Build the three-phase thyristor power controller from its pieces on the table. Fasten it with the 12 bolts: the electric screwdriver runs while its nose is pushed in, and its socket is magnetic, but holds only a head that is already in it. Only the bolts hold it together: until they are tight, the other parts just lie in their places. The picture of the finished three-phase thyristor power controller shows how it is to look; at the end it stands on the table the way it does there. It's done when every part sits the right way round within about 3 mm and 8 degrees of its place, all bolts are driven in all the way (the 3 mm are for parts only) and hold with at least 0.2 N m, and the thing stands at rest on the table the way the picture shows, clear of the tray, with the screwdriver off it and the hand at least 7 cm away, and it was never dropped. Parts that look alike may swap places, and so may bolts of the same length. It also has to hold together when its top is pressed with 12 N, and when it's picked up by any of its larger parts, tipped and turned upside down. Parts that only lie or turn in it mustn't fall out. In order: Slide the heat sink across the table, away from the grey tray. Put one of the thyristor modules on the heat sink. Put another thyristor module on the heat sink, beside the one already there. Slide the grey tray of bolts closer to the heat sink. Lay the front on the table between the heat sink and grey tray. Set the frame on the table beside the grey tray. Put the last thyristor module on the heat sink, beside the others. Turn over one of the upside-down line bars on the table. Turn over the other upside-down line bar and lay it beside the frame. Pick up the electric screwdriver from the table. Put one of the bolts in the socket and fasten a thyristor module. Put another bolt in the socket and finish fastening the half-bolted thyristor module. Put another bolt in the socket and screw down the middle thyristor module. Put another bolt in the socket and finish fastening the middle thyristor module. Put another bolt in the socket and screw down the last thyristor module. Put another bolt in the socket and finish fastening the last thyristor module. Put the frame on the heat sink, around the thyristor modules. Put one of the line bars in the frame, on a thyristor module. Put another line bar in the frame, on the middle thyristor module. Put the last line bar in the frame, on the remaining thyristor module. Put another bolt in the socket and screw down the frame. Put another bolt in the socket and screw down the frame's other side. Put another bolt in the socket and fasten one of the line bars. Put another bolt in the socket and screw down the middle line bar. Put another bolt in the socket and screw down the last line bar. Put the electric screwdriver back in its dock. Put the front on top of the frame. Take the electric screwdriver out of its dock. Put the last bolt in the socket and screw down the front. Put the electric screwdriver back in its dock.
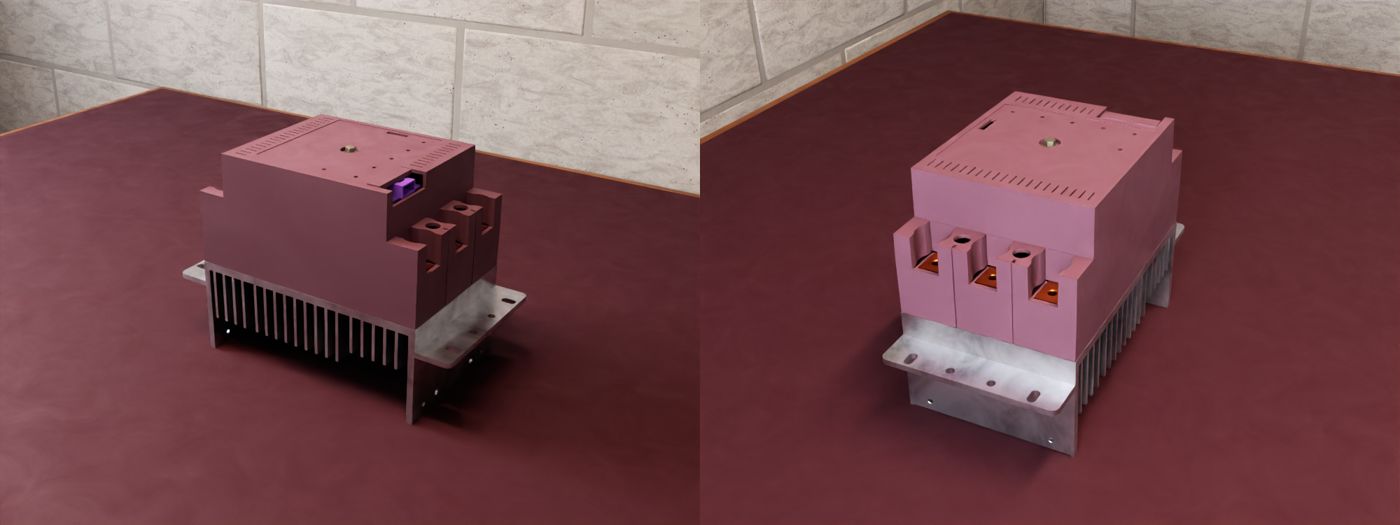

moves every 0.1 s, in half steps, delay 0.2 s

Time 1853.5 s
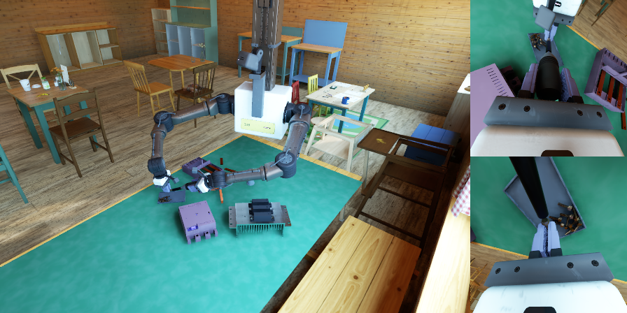C532 R406745550515598509469513406004e395675624 L443724534419548535532486594037e561686526

hold
hold
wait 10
L500498500500500503500
hold
hold
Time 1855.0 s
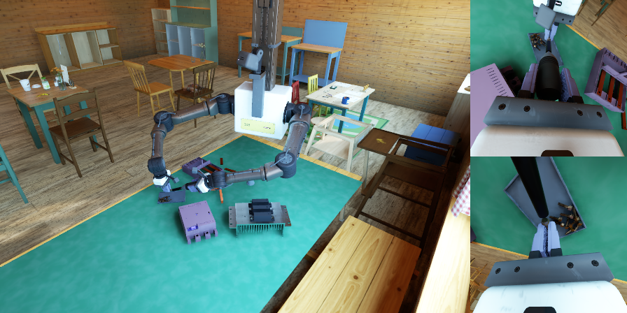C532 R406744550515598509469513406004e395675624 L443724534419548535532486594037e561686526

hold
L500498500500500500500
hold
hold
hold
hold
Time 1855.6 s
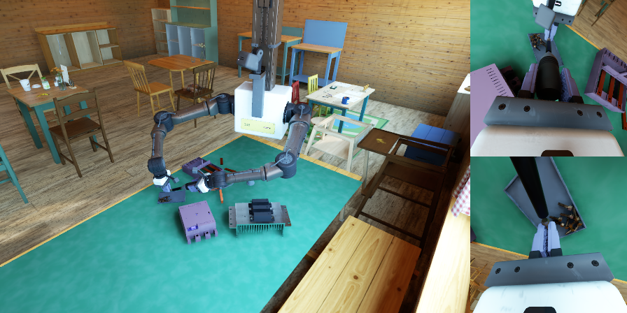C532 R406744550515598509469513406004e395675624 L443724534419547534532486594037e561686526

hold
hold
R501500498500500500504
R505498497
R511496493
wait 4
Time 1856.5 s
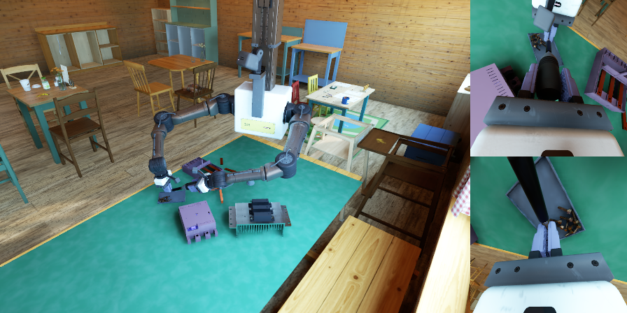C532 R408744549515598509469513406004e395675623 L443724534419547534532486594037e561686526

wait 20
R501498498
R504498498
R507496498
R507496498
R508494496 L498498499
R511494496
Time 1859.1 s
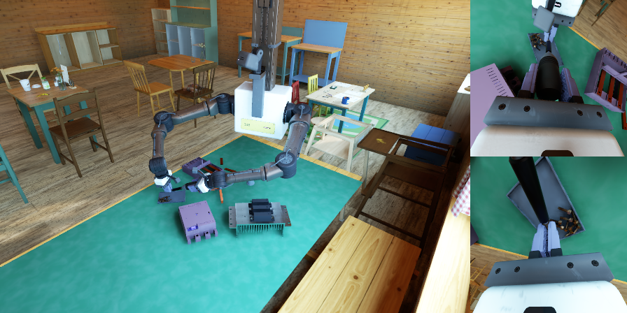C532 R408744549515598509469513406004e395675623 L443724534419547535532486594037e561686526

R512494495
R514494493
R511492493
R508492494
hold
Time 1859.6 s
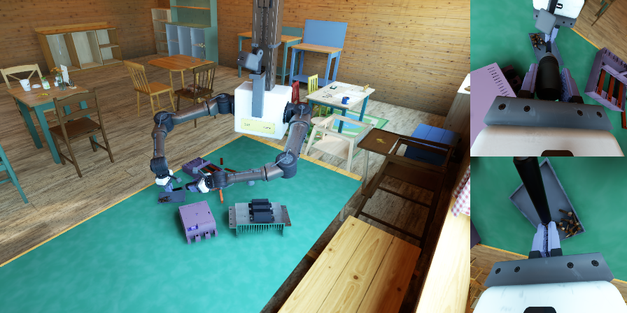C532 R410743549514599510468514406004e395675622 L444723534419547534532486594037e561686526

R504496495
R505496497
hold
hold
hold
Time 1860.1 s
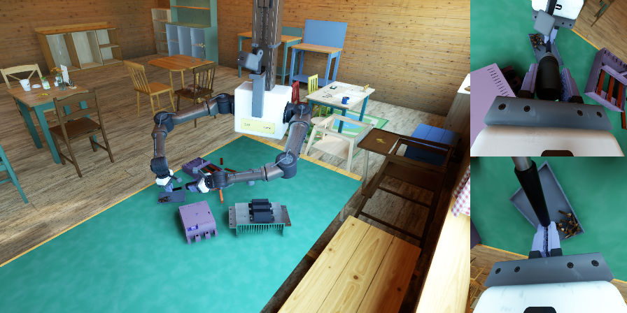C532 R410743549514599509468514406004e395675622 L444723534419547535532486594037e561686526

R503496497
R500498497
hold
hold
hold
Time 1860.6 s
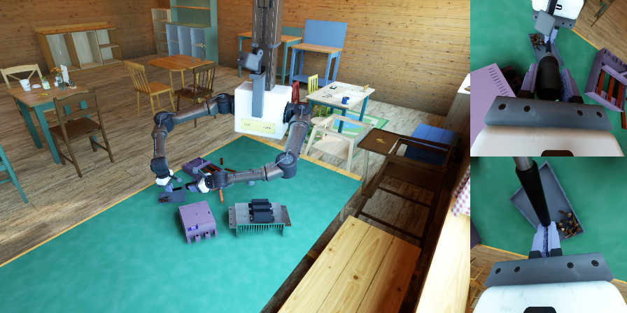C532 R410743549514599509468514406004e395675622 L444723534419547535532486594037e561686526

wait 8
R501496498
R494500501
R487504503
R482508506
R481510507e498496506
R488508505
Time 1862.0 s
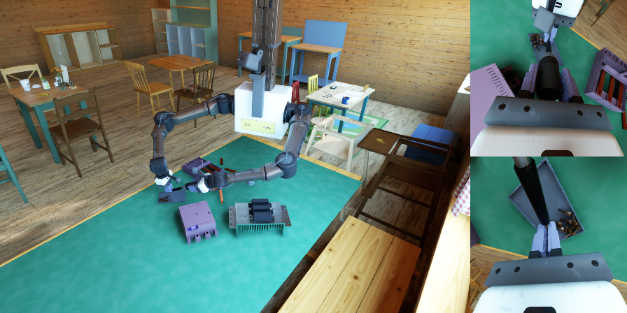C532 R409743549515598509469513406004e395675623 L443724534419547535532486594037e561686526

R496504502
hold
hold
hold
hold
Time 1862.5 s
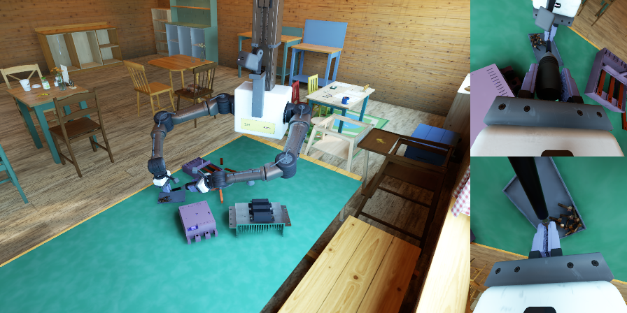C532 R406745550515598509469513406004e395675623 L443724534419547535532486594037e561686526

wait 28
R503498497498502493500
R512494495493504481500
R515494494492504478500
R508494496496504486500
hold
R498498499498500499500
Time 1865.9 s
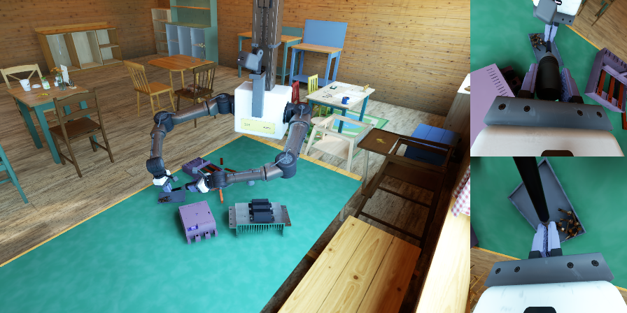C532 R408744549523597506468513406004e394676625 L443724534419547534532486594037e561686526

hold
hold
hold
hold
hold
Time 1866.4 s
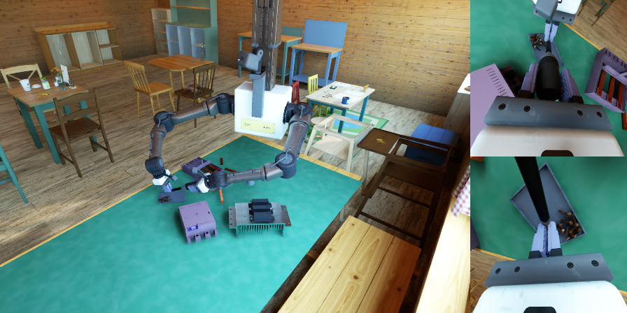C532 R408744549527596504468513406004e394676625 L443724534419547534532486594037e561686526

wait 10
R501500498
R504498498
R508498496
R508496496
R508496496
R510494498
R508494496
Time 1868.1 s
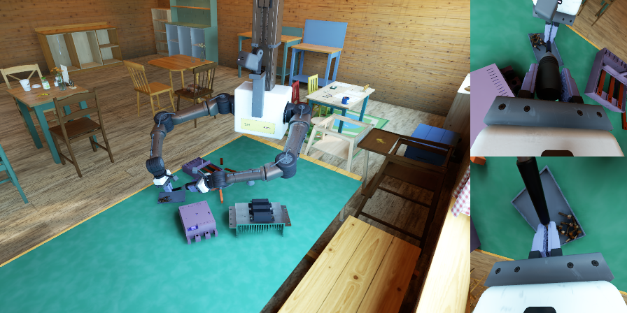C532 R410744549527596504468513406004e394676625 L443724534419547535532486594037e561686526

R509494495
R509494495
R505494497
hold
R503498497
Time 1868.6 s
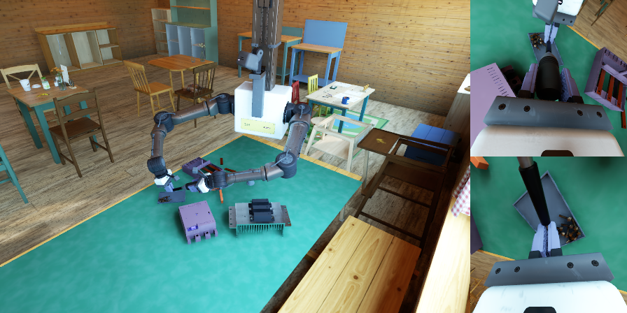C532 R411743548526596504467513406004e394675624 L444724534419548535532486594037e561686526

R505498497501500498504
R506496499
hold
R503498497
R503498497498498499504
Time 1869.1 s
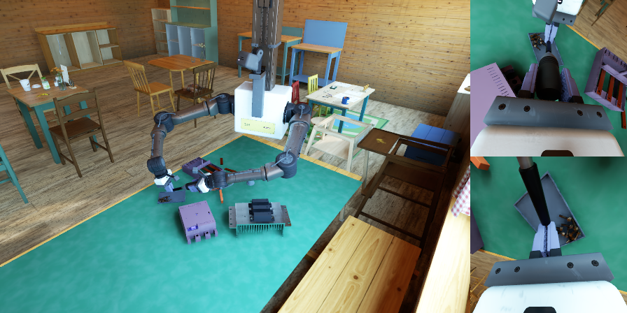C532 R411743548527596505467514407003e395675624 L444724534419547535532486594037e561686526

R501500498
R500500500
hold
hold
hold
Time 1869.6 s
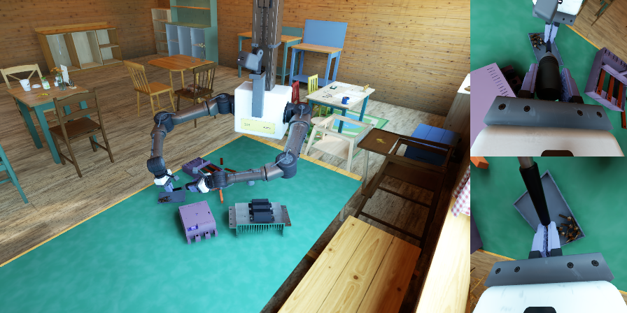C532 R411743548527596505468514406004e395676624 L444724534419547535532486594037e561686526

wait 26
R504500498500500500515
R504500498500500500508
L497498503
R492504504 L502494501
R477514509498498499500 L513490497
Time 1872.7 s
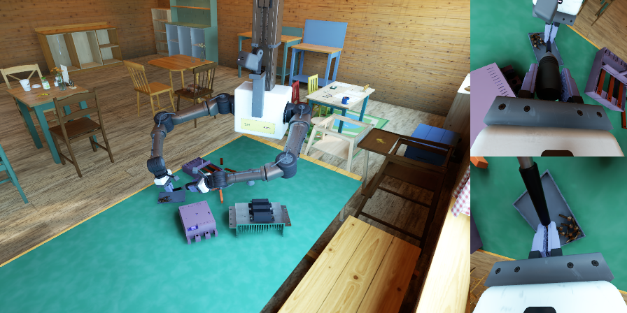C532 R411743548526596505468514406004e395676624 L444724534419548535532486594037e561686526

R471518513496486499500 L522486492
R484512507493470499500 L526484490500500500500
R497506500489454501500 L530474489498500496500
R503502497484442500500e499496494 L540462484498500490500e530440476
R507500495483434499503 L545452480497498487500
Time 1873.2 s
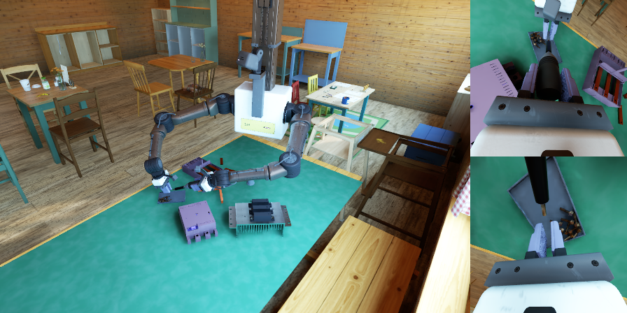C532 R407746550527596505482510402012e394677626 L448721533419548534532486594037e565684524

R507500495484434500500 L546452479497498485500
R507502495484434500500 L548454480498498483500
R505500497484434500500 L549456481498498483500
R504500495484434500495 L552458478497498485500
R505500494484434500500 L552460478496498483500
